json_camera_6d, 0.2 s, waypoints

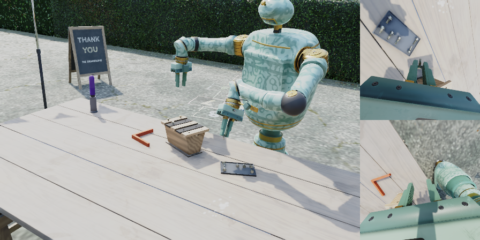R 4 -195 1699, -4 92 38, 78 -21 59, 34. L 195 60 1356, -28 95 -9, -87 -30 -39, 14. Base. Camera 692, 4 -93 -38
{"right": {"position": [0.004, -0.195, 1.699], "rotation": [-0.626, -0.320, 0.711, 0.779, -0.206, 0.592], "gripper": 0.034}, "left": {"position": [0.195, 0.060, 1.356], "rotation": [0.397, 0.034, -0.917, -0.873, -0.296, -0.389], "gripper": 0.014}, "base": [0.000, 0.000, 0.000]}

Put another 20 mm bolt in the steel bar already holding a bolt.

{"right": {"position": [0.004, -0.195, 1.699], "rotation": [-0.630, -0.319, 0.708, 0.776, -0.208, 0.596], "gripper": 0.034}, "left": {"position": [0.156, 0.007, 1.382], "rotation": [0.664, 0.345, -0.664, -0.619, -0.245, -0.746], "gripper": 0.000}, "base": [0.000, 0.000, -0.001]}
